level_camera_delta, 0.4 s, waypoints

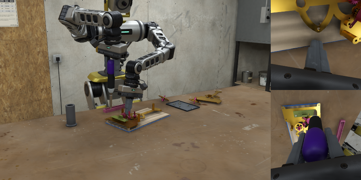R -95 216 1113, -5 98 17, -82 -14 55, 34. L -38 431 1241, -15 98 -16, -87 -21 -45, 0. Base. Camera 450, 0 25 97, 100 1 0

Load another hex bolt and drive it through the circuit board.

R478473513487501492466 L502519502502500500500 B500500500
